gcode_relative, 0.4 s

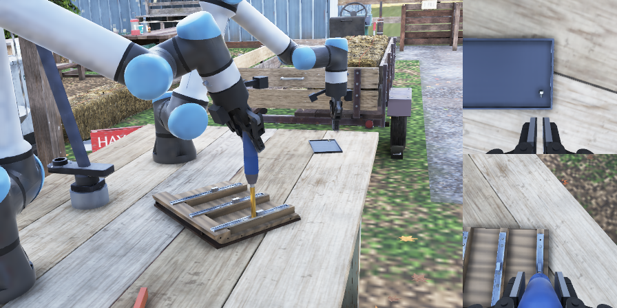R 486 -63 218, 26 35 -90, 81 -59 1, 31. L 568 697 70, 0 0 -100, -31 95 0, 6. Camera 804 -1100 524, -32 90 -30, 95 32 -5

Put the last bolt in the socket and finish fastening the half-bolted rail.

T1 G91 G1 X0.0 Y0.0 Z0.0 A0.0 B0.0 C0.0 S0.0
T2 G91 G1 X-7.0 Y-0.4 Z-13.4 A1.8 B-5.9 C0.5 S8.0
